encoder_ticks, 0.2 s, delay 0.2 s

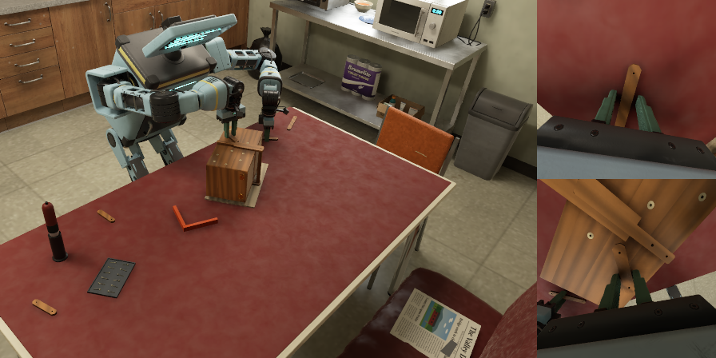R joints 133 5 -93 98 103 -87 -77, 412 57 184, 0 0 -100, -18 -98 0, 23. L joints 57 81 -46 131 71 -81 93, 348 375 14, 0 1 -100, 72 -70 0, 35. Torso joints 362. Base. Camera 1563 -1131 1174, -50 64 -59, 75 66 8
3562,2104,990,3167,3217,1063,1176,23,2698,2973,1526,3537,2861,1124,3109,35,362,0,0,2048

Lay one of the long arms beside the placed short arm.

3562,2104,991,3168,3217,1063,1176,23,2696,2971,1525,3536,2857,1125,3111,35,362,0,0,2048
